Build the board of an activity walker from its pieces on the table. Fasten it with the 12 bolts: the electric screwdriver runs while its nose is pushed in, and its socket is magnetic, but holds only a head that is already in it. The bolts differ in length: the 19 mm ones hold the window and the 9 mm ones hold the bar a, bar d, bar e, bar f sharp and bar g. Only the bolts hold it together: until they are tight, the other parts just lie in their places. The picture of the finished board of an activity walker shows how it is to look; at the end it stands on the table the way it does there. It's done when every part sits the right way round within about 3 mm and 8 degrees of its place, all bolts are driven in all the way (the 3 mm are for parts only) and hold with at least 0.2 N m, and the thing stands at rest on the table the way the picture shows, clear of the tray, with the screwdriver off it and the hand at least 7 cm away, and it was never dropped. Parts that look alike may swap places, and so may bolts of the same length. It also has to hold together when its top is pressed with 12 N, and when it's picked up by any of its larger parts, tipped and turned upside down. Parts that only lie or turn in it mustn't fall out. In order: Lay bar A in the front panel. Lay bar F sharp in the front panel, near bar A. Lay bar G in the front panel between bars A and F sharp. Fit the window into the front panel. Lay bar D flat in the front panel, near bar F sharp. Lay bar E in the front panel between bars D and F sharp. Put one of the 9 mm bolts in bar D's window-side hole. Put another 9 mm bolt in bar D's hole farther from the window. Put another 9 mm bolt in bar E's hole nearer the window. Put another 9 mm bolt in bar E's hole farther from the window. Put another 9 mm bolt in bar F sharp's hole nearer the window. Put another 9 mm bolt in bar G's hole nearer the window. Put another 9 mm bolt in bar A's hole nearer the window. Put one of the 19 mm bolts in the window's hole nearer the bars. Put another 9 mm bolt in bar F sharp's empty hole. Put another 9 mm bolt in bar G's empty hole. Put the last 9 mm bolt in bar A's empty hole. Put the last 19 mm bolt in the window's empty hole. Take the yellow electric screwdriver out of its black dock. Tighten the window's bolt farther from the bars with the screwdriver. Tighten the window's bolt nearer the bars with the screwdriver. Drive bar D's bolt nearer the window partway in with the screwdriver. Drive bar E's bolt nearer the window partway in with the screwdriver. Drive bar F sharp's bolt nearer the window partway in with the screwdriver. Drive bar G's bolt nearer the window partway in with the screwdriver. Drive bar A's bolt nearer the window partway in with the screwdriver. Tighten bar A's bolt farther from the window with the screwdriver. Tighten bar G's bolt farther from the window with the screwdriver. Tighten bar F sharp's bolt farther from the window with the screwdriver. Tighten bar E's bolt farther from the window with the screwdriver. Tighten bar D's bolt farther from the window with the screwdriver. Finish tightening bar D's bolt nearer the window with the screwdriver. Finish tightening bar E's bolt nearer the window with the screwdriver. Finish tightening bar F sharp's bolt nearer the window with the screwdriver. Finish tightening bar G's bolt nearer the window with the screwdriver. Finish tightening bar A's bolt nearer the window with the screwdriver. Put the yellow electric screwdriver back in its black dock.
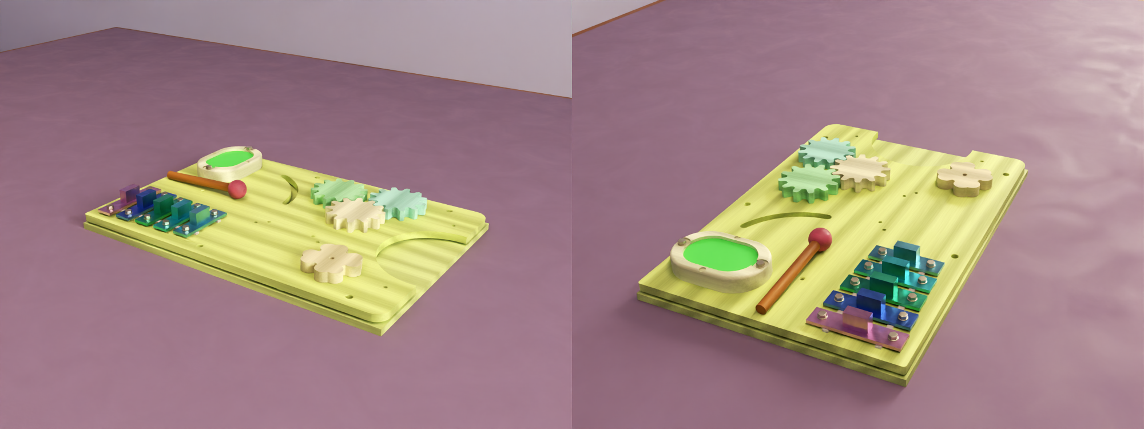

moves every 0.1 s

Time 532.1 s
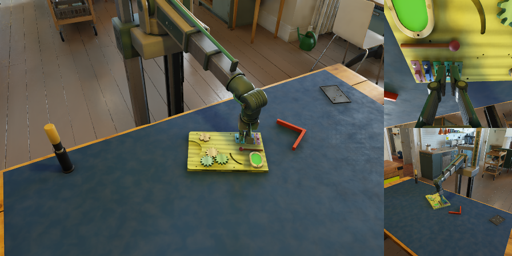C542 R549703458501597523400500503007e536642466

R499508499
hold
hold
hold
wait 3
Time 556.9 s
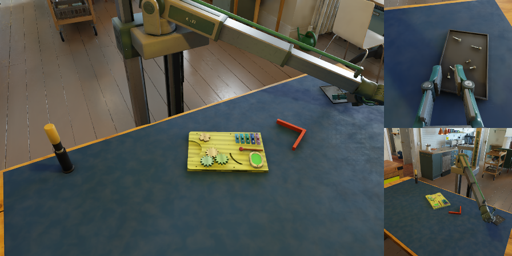C542 R676709536472558576594500535022e671670502

R499500499499499500500
R500500500
hold
hold
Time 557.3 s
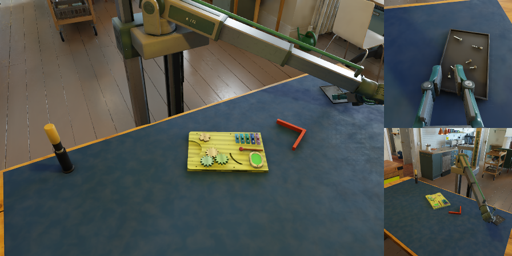C542 R676709536471559575593500536022e671670502

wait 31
R500500500500501500490
R500500501500503500500
R500500501500506500500
hold
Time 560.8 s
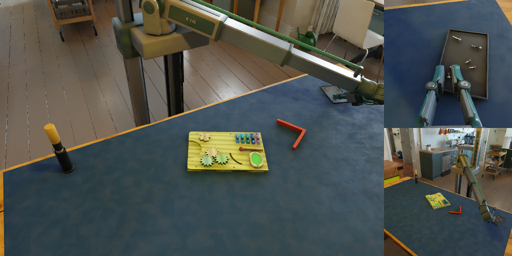C542 R676709536473559576594500533012e670670502

hold
hold
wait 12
R500501500
R500502500
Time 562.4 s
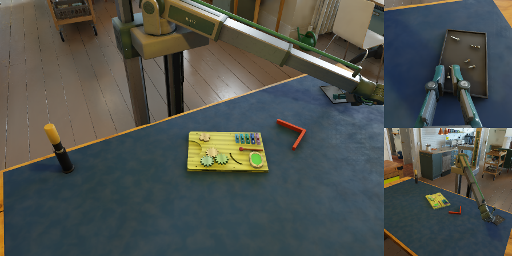C542 R676709536475559577595500531012e669670502

R500503500501500500500
R500504500
R500505501
R500505501
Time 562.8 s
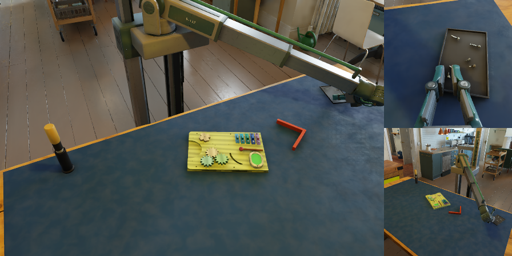C542 R676711536475558577595500531012e669671501

R500505501501500500500
R500504500
R500504500501500500495
R500503500500500500500
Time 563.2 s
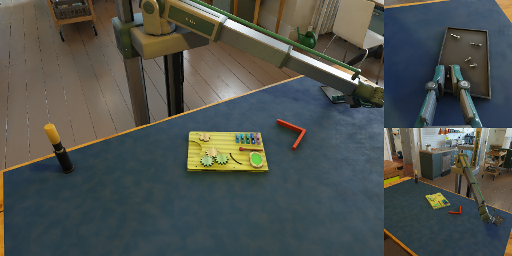C542 R676712536475557578595499531012e669673501

hold
hold
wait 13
R501502500
R501500500499500500500
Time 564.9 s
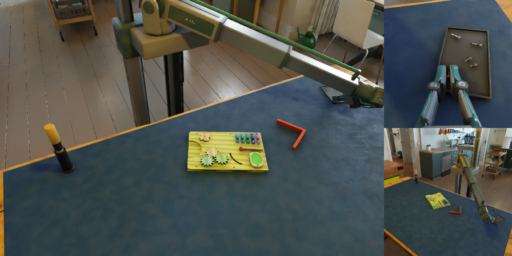C542 R676712536475557578595499531007e669673501

R501496500497500499500
R499490499494499498500
R496483497492498497500
R488480492489493496500
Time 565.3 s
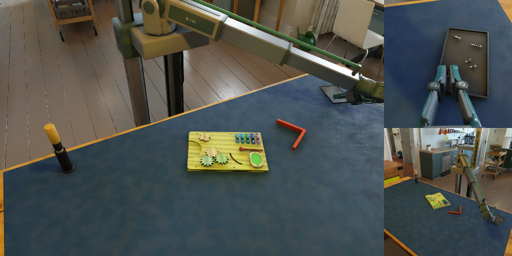C542 R676709536475563574595499533007e668668503

R479482486486488494500
R466486478485480493500
R454491471486473492500
R446495466487468492500
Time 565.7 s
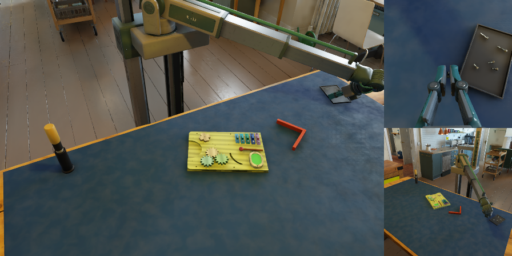C542 R664704528466576555584499554007e662657506

R442496463488465491500
R439496463489464490500
R438497464491463489500
R438497464492463489500
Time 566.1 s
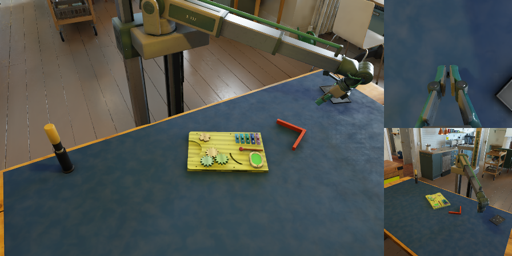C542 R643703516459586529555499583007e647650509

R439497464493463488500
R439497463494463487500
R439497463496463486500
R439497462497463486500
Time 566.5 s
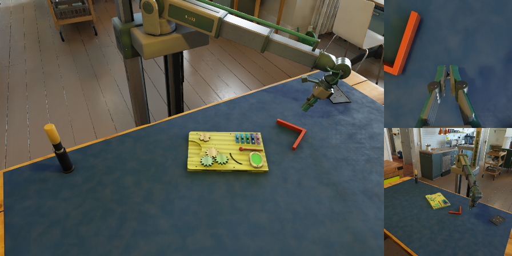C542 R623702504465594506515499599007e624645511

R440497463499463486500
R440498462500463486500
R441498463502463486500
R440498463503463487500
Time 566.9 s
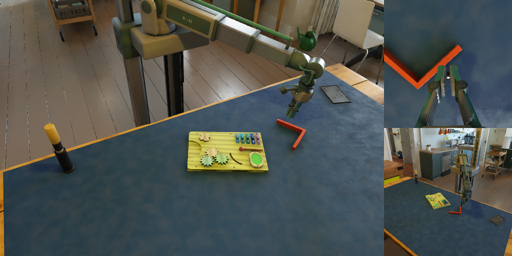C542 R605701493479598496477499597007e596641507

R440498465505463487500
R440498466506463488500
R442498466508463488500
R442498466509463489500
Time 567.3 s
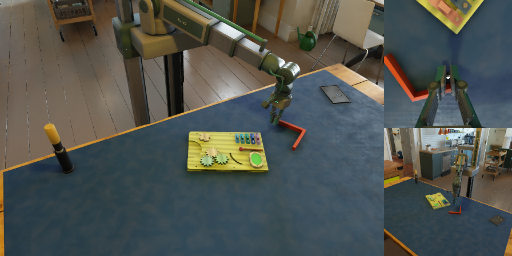C542 R582700480498600499434499575007e568639498

R441498466510464491500
R440498467511464492500
R440497468511464493500
R442498468512464494500
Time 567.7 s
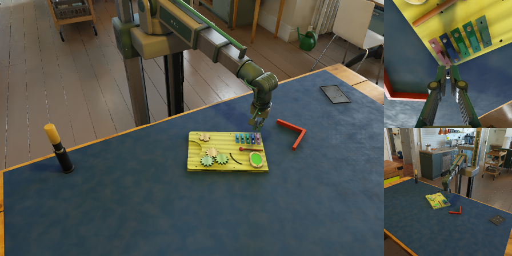C542 R564700470505599511411500546007e545638483

R445500470512466496500
R453504473511471498500
R463508479509477499500
R476511486506484500500
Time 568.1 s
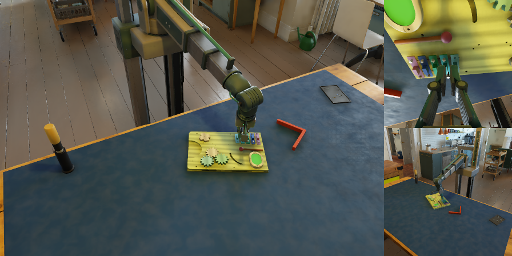C542 R546701460503596526400500509007e533640467

R486513491503490500500
R494512496
R498509499
R500505500
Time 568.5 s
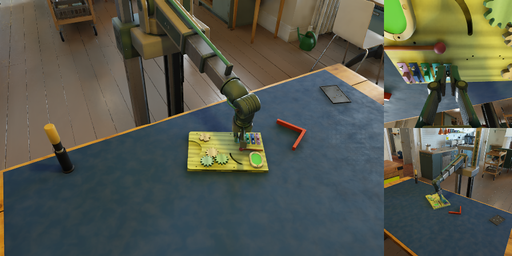C542 R544705459501596528400500503007e531644463

hold
R500501500
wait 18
R500501500
R501502500
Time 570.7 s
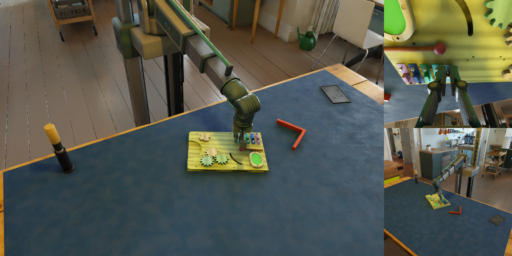C542 R544705459501596528400500503007e531645464

R501504500
R501505500
R500505500
hold
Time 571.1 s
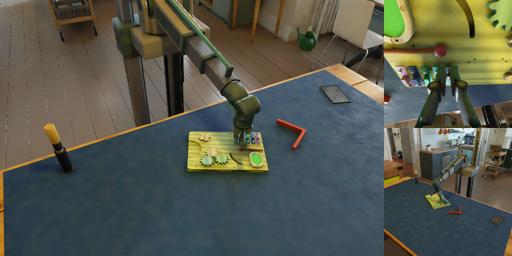C542 R544707459501596528400500503007e531646464

hold
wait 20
R500500501500500501500
hold
R500501501
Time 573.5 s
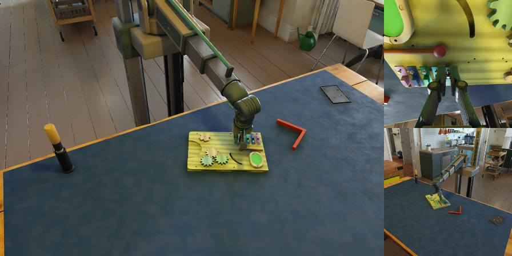C542 R544707459500596528400499503007e531646464

R500502500
R500503500
R500503500
R500503500
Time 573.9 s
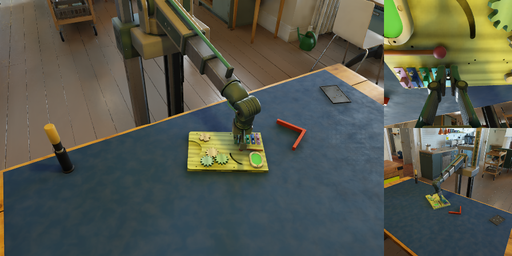C542 R544708459500596528400499503007e531647464

hold
R500502500
R500501500
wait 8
R499500500500500499500
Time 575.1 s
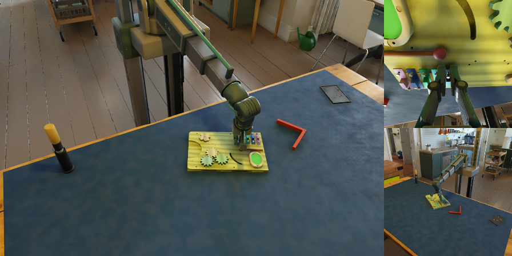C542 R544708459500596528400499503007e531648464

hold
R499501500500500499506
hold
hold
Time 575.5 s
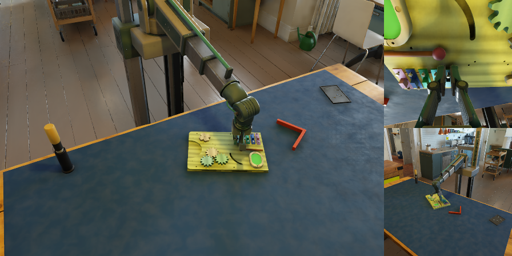C542 R544709459501596528400500503013e531648464

R501500500500500500497
hold
hold
R500500500
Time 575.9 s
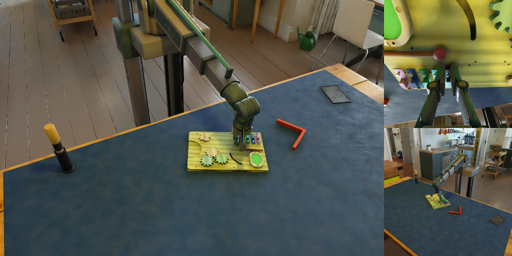C542 R544709459501596528400500503009e531648464

hold
hold
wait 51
R500498500
R499495500
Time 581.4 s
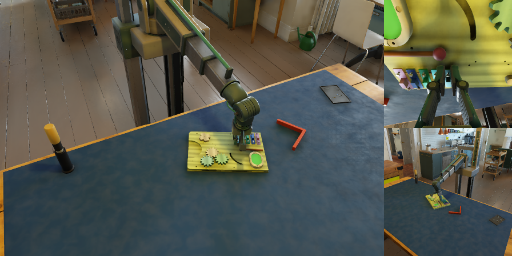C542 R544708459501596528400500503009e531648464

R499488500
R499482500
R498475499498503500500
R494473498496506500500
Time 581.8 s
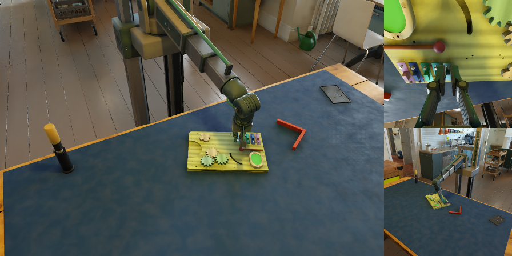C542 R543703459501596527400500504009e530643464

R486475498492512501500
R477479497489518502503
R468486497484525504500
R461492496481531506505
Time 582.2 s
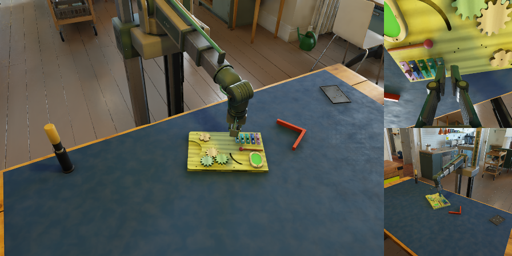C542 R537696458503599516403499522012e523635470

R456496496479535508500
R454498495479536510500
R453498496480537513500
R452498495481537515503
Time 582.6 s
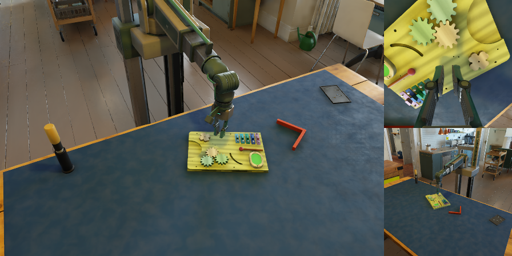C542 R522695456493599492420499560014e514633483

R451498496483537518500
R451499496485536519500
R451499496487537521500
R451499497490537522504
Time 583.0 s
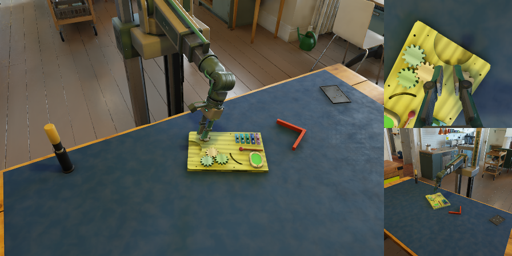C542 R505694455467593483453500588017e512636487

R451498498492537524500
R453498499495536524500
R458497498497532522500
R464497498499527518500
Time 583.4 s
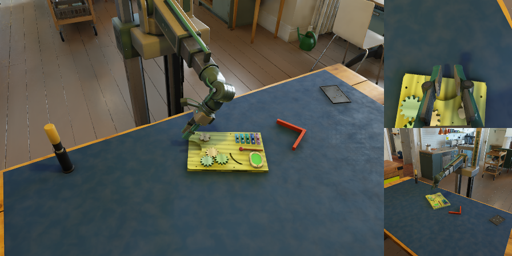C542 R489693455440580496493500600021e512642479

R473498499501520514500
R482499500501514509500
R490500500501508505500
hold
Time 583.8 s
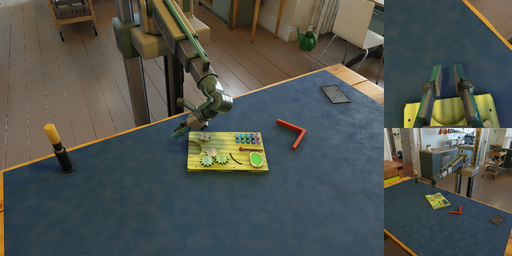C542 R481693455431572509513500599021e511645472

R499500500
hold
hold
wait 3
B500503500
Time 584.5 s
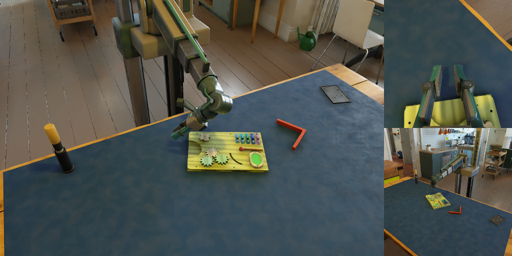C542 R481693455430571510514500599021e511646471

B500508500
B500515500
B500520500
B500525500
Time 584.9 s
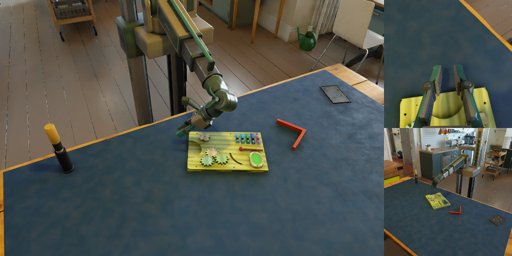C542 R486693457430571510514500599021e515646473

B500530500
B500536500
B500540500
B500545500
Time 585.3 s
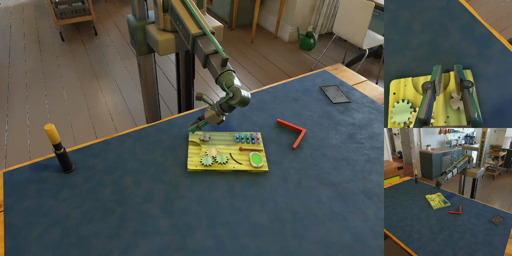C542 R500693464430571510514500599021e528646480

B501549500
B501554500
B500557500
B500561500
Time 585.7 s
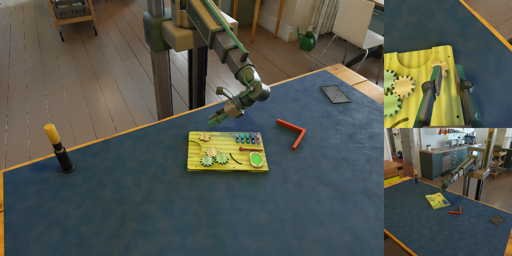C542 R520693474430571510514500599021e547646489

B500564500
B500568500
B501570500
B501573499
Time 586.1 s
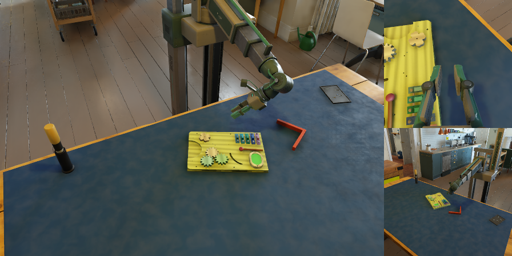C542 R545693486430571510514500599021e572646501

B500575499
B500576500
B501577500
B501578500
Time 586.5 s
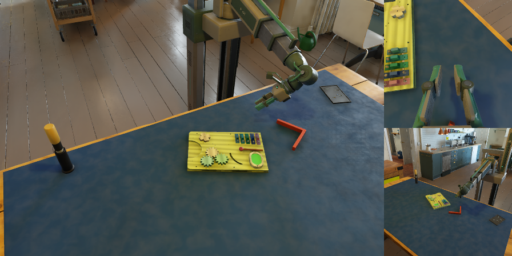C542 R574693500430571510514500599021e600646515

B500579500
B500579500
B500579500
B500578500
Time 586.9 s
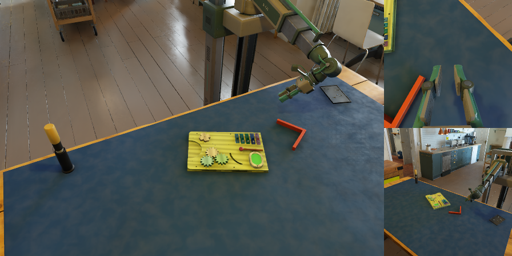C542 R603693515430571510514500599021e629646530

B501577500
B501575500
B500573500
B500571500
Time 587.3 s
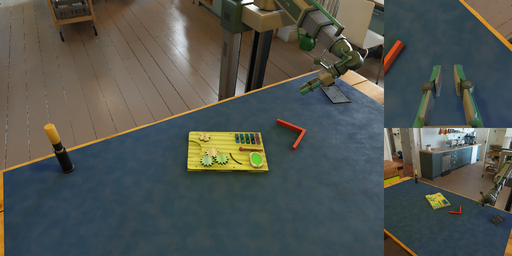C542 R631693528430571510514500599021e657646543

B500568500
B500565500
B501562500
B501559499
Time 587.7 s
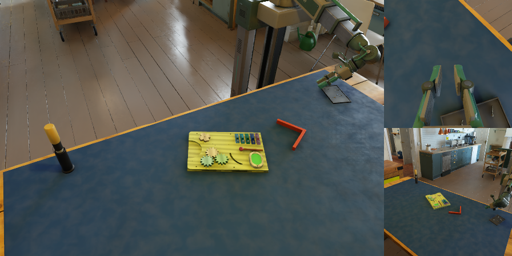C542 R655693540430571510514500599021e682646555

B500555499
B500551500
B500546500
B500542500
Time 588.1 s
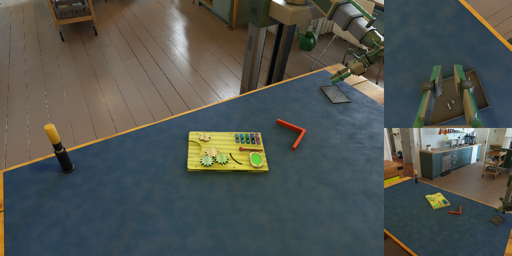C542 R673693549430571510514500599021e701646565

B500537500
B500532500
B500526500
B500521500
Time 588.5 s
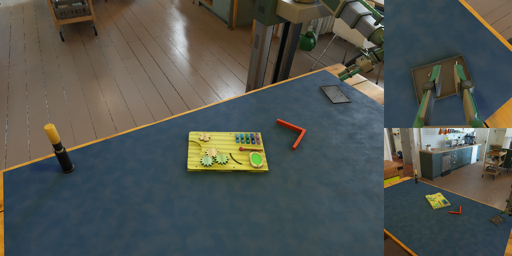C542 R683693554430571510514500599021e713646571

B500516500
B500511500
hold
hold
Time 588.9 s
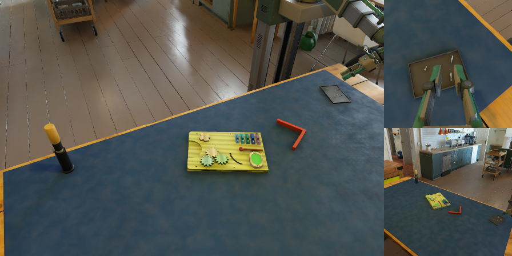C542 R688693556430571510514500599021e717646573

hold
hold
hold
hold
hold
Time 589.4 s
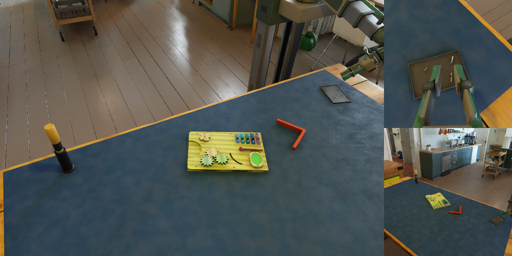C542 R687693556430571510514500599021e717646573

hold
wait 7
R500502500500500502500
R501506501501500504500
R502511501501500508500
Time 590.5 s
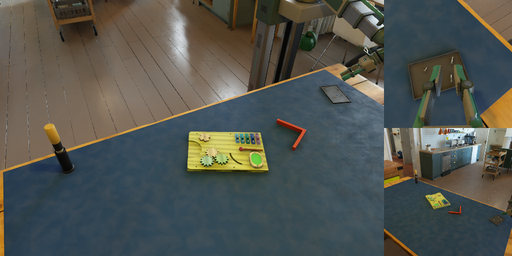C542 R687694556429569511514500599021e718647573

R503515502502500512500
R503520502502500515500
R503524503502500517500
R503526503502500515500
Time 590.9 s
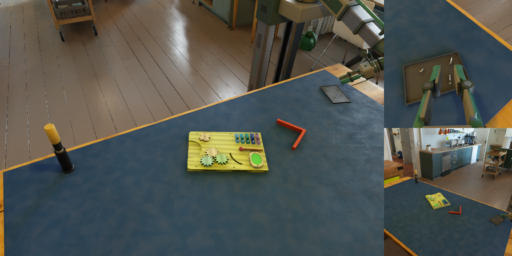C542 R688701557418555512514500599021e724658572

R503525502501500512500
R502522501501500508500
R502518500
R501513500
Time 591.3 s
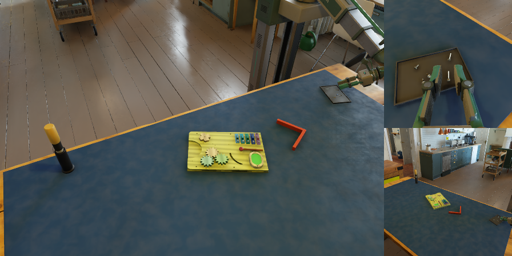C542 R689708558413547513514500599021e728670571

R501508500
R500504500
hold
hold
hold
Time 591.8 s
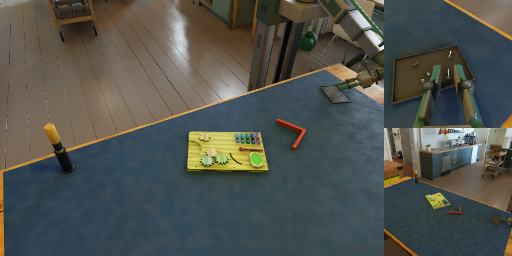C542 R689710558413547513514500599021e728672571

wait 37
R500500500500500500491
hold
hold
hold
